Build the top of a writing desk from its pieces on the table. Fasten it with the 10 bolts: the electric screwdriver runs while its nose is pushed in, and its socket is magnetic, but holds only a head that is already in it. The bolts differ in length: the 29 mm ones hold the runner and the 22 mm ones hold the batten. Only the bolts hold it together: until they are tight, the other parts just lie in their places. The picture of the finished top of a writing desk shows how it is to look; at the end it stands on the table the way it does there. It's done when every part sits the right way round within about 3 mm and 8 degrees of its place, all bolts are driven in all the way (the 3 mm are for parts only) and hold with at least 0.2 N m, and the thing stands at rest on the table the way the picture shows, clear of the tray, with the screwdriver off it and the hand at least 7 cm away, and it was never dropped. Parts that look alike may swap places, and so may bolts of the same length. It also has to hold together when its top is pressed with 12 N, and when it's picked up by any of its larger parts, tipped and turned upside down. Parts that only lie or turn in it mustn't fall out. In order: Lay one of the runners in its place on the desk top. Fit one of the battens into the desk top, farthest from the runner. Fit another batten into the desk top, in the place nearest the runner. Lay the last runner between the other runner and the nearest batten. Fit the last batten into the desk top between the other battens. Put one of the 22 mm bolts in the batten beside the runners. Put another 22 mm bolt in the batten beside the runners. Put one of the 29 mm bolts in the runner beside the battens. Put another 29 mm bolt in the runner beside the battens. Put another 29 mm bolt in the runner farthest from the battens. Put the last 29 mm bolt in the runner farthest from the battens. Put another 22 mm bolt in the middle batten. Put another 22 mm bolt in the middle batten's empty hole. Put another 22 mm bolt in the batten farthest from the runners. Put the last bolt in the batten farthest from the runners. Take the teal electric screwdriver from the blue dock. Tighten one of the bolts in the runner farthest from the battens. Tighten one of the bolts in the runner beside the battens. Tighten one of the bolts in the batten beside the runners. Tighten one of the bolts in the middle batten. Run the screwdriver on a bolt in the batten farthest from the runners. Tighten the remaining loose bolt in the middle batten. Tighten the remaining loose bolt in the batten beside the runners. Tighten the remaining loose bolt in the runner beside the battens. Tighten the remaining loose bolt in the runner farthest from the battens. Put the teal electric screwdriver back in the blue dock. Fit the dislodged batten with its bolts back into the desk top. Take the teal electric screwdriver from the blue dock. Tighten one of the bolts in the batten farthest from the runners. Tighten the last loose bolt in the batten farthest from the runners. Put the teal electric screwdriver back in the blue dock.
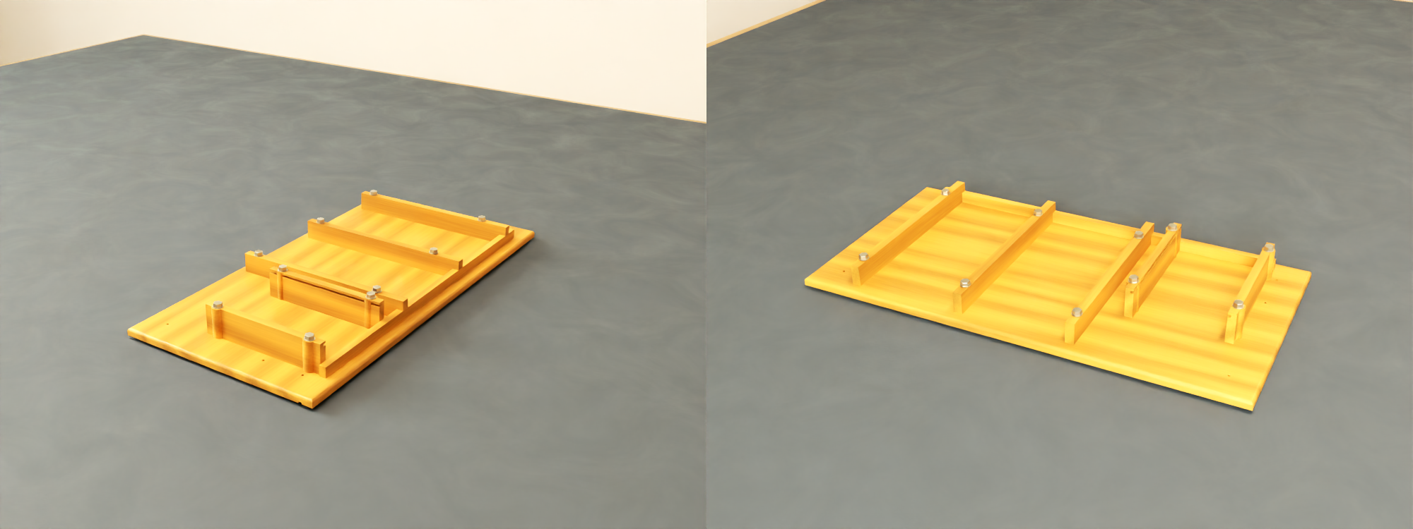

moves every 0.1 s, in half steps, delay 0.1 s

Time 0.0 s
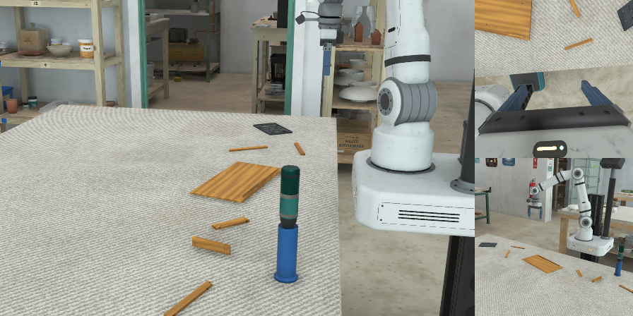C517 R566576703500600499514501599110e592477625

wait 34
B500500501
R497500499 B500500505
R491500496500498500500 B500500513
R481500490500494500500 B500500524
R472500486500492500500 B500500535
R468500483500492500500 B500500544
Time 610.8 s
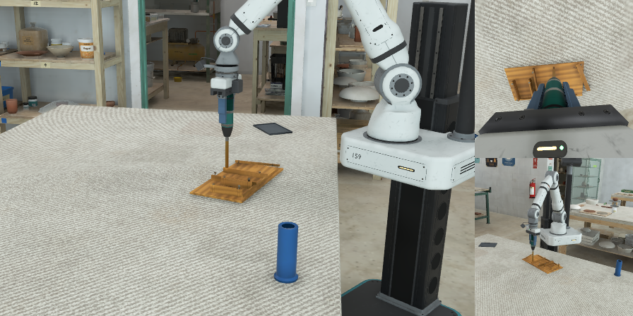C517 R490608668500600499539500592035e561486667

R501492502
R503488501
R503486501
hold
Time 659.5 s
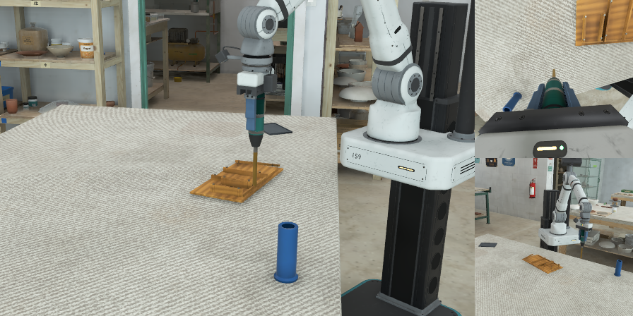C517 R510588574500600500539500592035e573488630

R523474401
R524474402
R521472402
R520472400
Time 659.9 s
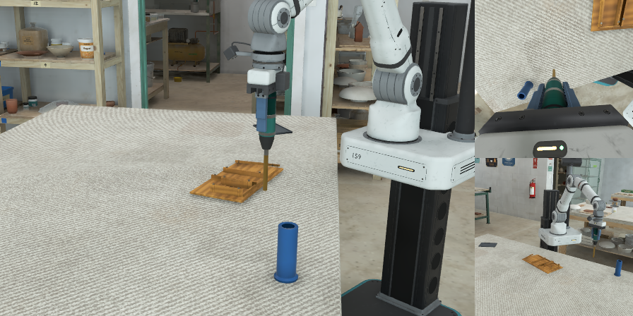C517 R514584555500600500539500592035e573491622

R518476401
R517480403
R519484410499502498500
R519486419
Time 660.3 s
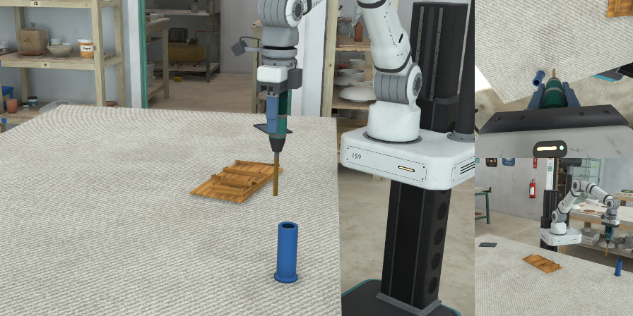C517 R518578532500600500539500592035e571502607

R518492429
R515500437
R513512449
R509522463
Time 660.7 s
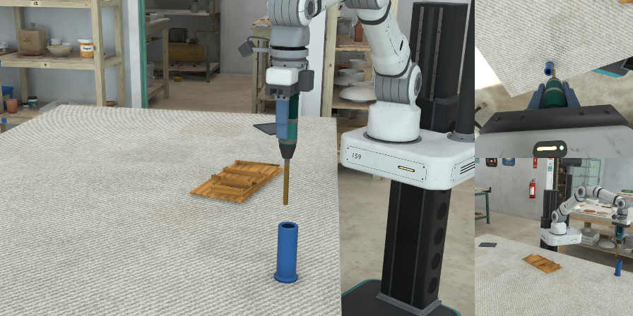C517 R522578518500600500540500592035e570510599

R505534481
R503546494
R503558501
R504566503
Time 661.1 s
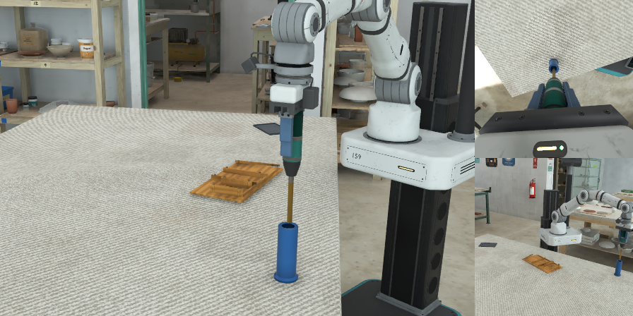C517 R523585513500600500540500592035e570515595

R501572502
R498572501
R498562501
R499552503
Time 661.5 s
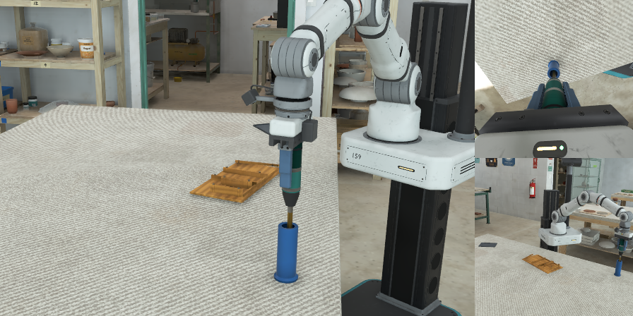C517 R523603513500600500540500592035e568519592

R501536502
R501522502
R500510500
R501508502
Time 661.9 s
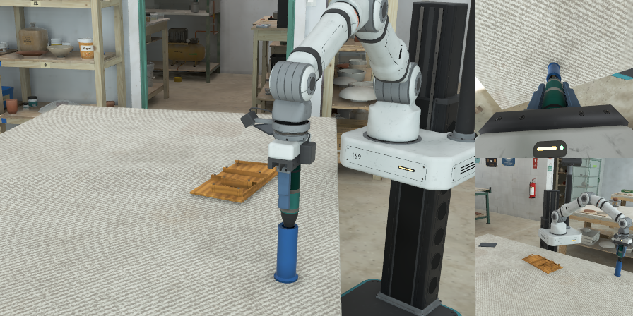C517 R523610513500600499540500592035e568521591

R501506502
R503506501
hold
hold
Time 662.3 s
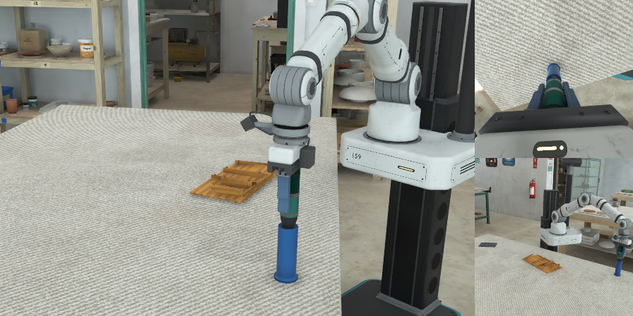C517 R523612513499600499540501592035e568521591

hold
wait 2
R504502500500500500525
hold
hold
